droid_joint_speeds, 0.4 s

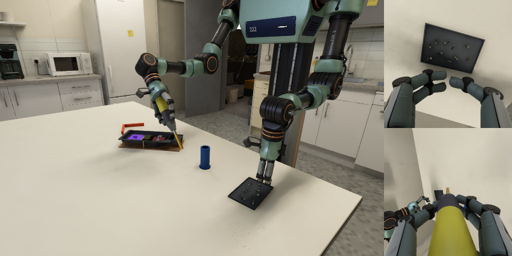R joints 31 -1 65 39 -94 95, 585 -73 986, 1 65 -76, -1 -76 -65, 28, tips 0 -23 145, 12 23 146, -12 22 146. L joints 4 2 86 2 -90 20, 437 252 830, -1 -1 -100, -94 -35 1, 4, tips 0 11 129, 12 -10 130, -12 -10 130. Torso joints 868. Base. Camera 983 548 1221, -59 -73 -35, -78 63 0

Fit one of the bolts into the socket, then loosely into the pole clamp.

[0.00, 0.00, 0.00, 0.00, 0.00, 0.00, 0.89, 0.000, 0.000, 0.000, 0.000, 0.000, 0.000, 0.000, 0.000, 0.000, -0.03, -0.03, 0.03, -0.02, 0.01, 0.68, 0.96, 0.000, 0.000, 0.000, 0.000, 0.000, 0.000, 0.000, 0.000, 0.000, 0.000, 0.000, 0.000, 0.000]
